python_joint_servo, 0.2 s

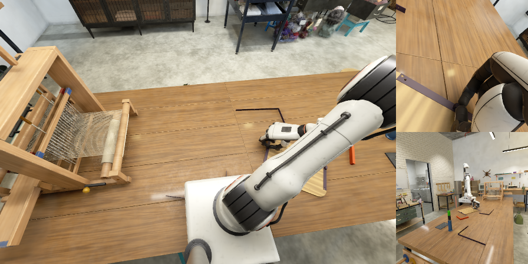R joints 61 34 114 -120 -70 52, 354 -286 13, 2 3 -100, 54 84 4, 0, tips 25 54 154, 27 75 156, 10 64 89, -14 61 79, -31 60 73. Torso joints 497. Base. Camera 9 147 789, 53 -6 -85, -12 -99 0
arm.servo_j([1.057, 0.593, 1.997, -2.100, -1.220, 0.907])
arm.gripper.move(0.000)
arm.move_thumb(0.025, 0.054, 0.154)
arm.move_index(0.027, 0.075, 0.156)
arm.move_middle(0.010, 0.064, 0.089)
arm.move_ring(-0.014, 0.061, 0.079)
arm.move_little(-0.031, 0.060, 0.073)
torso.move(0.497)
base.move(0.000, 0.000, 0.000)

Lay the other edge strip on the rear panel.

arm.servo_j([1.057, 0.599, 1.997, -2.099, -1.217, 0.903])
arm.move_thumb(0.025, 0.053, 0.154)
arm.move_index(0.026, 0.078, 0.156)
arm.move_middle(0.010, 0.063, 0.091)
arm.move_ring(-0.015, 0.061, 0.080)
arm.move_little(-0.031, 0.059, 0.073)
